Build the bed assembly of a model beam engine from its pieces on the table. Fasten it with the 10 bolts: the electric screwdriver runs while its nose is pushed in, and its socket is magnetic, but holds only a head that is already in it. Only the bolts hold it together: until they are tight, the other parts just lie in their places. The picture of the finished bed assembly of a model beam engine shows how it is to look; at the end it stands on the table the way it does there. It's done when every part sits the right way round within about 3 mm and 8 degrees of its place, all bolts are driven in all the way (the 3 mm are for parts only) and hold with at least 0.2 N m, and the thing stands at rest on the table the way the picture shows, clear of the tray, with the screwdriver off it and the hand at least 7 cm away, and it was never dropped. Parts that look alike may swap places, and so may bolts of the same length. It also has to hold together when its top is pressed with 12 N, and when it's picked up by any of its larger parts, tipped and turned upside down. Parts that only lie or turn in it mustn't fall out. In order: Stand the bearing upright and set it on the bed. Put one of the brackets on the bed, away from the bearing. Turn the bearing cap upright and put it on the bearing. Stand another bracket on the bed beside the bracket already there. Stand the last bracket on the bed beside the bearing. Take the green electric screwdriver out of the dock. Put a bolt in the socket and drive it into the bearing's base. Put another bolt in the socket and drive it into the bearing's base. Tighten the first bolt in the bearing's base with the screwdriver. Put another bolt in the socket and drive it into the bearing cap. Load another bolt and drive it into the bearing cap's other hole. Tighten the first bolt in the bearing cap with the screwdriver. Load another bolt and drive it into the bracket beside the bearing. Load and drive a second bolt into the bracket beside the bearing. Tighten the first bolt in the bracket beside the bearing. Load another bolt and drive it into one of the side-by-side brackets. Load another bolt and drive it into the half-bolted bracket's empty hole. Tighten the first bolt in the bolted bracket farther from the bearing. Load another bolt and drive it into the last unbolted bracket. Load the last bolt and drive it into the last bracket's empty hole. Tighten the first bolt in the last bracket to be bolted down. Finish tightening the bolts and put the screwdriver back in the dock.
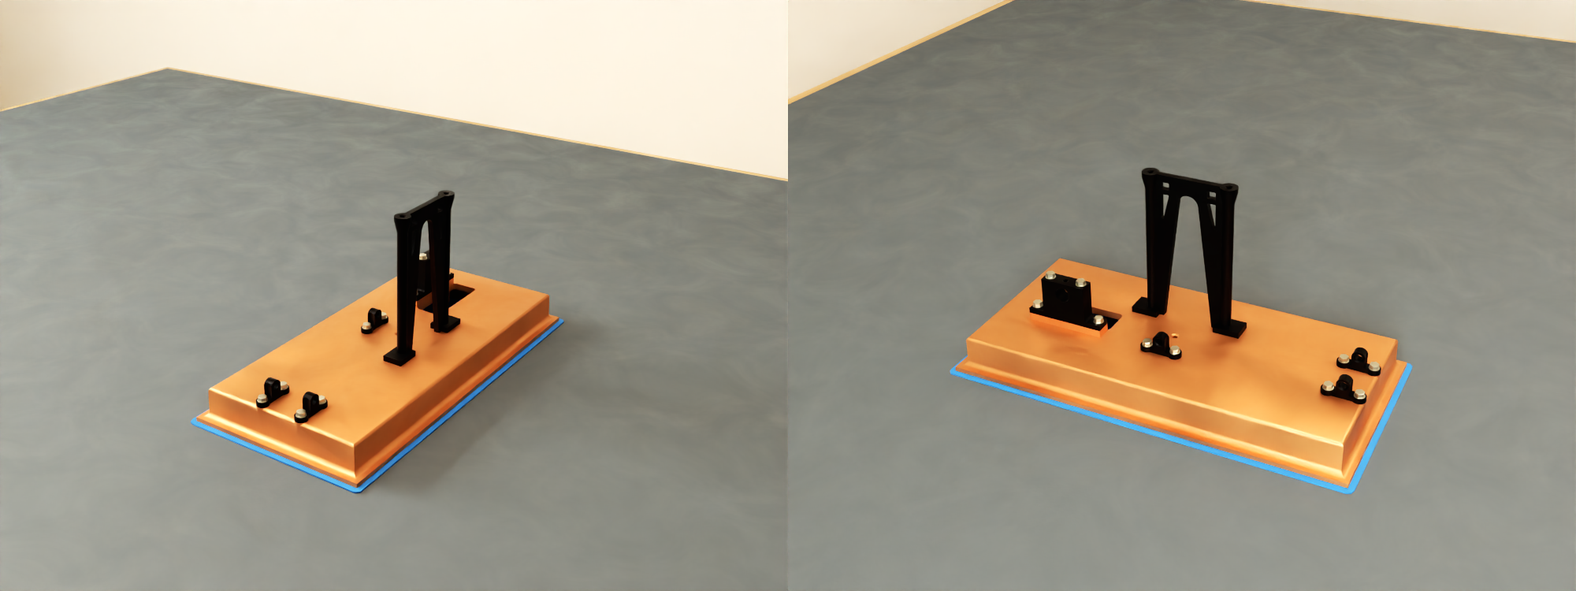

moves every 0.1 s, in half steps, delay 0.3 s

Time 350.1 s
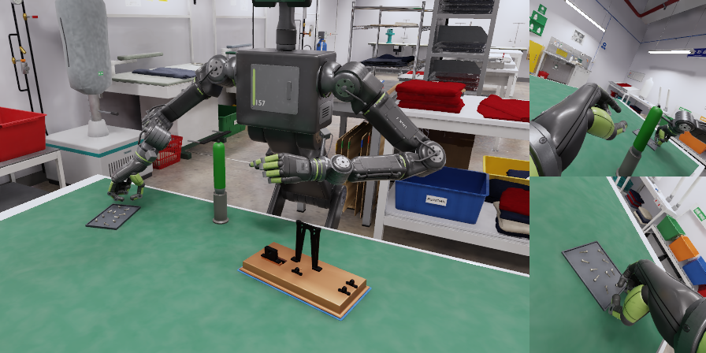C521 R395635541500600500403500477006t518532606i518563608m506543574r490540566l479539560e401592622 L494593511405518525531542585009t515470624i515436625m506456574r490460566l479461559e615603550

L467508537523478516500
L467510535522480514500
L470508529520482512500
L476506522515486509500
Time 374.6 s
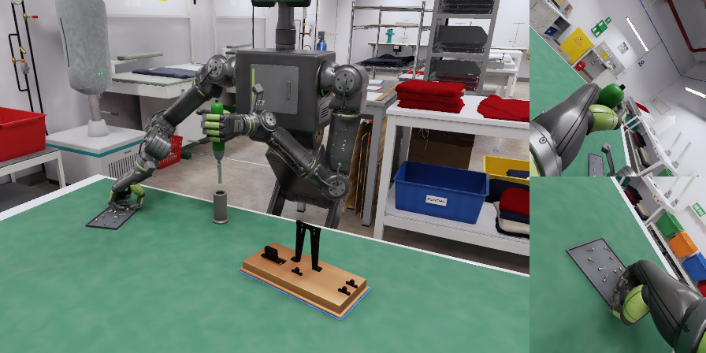C521 R395642538500600500402500481003t518533607i518560608m507543574r490540566l479539560e405597619 L452565524400493495494511599000t535438604i520465570m505465571r491469567l479471566e554623555

Rt500501500i501496500
R502502500t500501500i501496500
Rt500500499l500500499
Rt500501498i500498499m500500497r500500497l500500497
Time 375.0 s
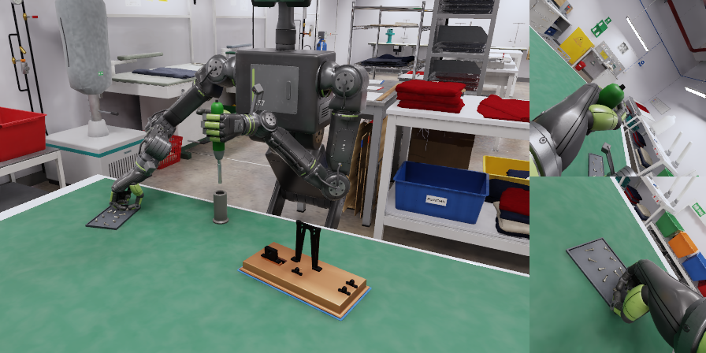C521 R395642538500600499402500481000t518538607i519554608m507543574r490540566l479539560e405597619 L452565524400493495494512599000t535438604i520465570m505465571r491469567l479471566e554623555

Rl501500497
Rt500503499i500497499m500500497r500500497
R504502501m500500497r500500497l501501498
Rm500500497l500500498
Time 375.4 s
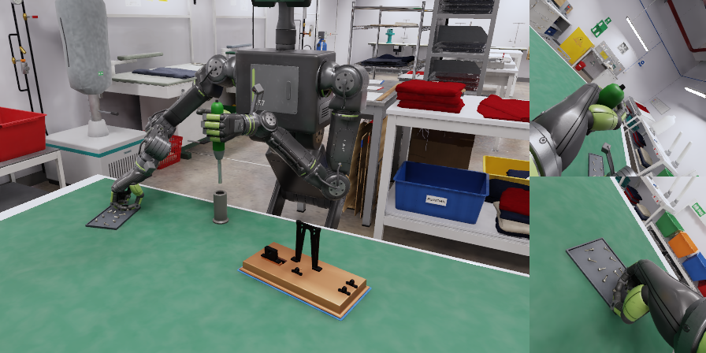C521 R395642538500600499402500481000t518538606i519552607m507544572r490540564l478539558e405597619 L452565524400493495494512599000t535438604i520465570m505465571r491469567l479471566e554623555

Rm500500497r500500497l500500498
Rm500500497r500501498l500501498
hold
hold
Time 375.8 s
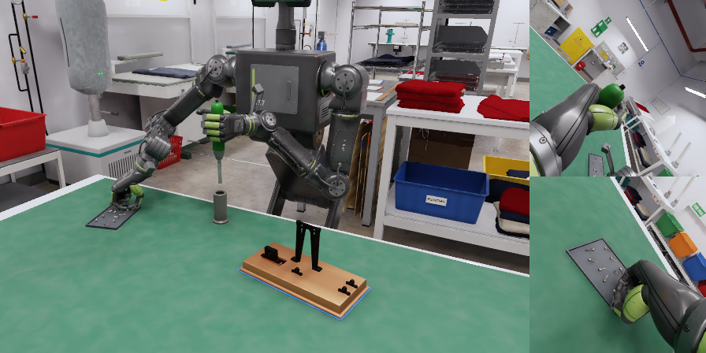C521 R395642538500600499402500481000t517538606i519552607m507544568r490540561l479539555e405597619 L452565524400493495494512599000t535438604i520465570m505465571r491469567l479471566e554623555

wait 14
Ll500491479
hold
Rt501502499
hold
hold
Li500491487
Lr500489481
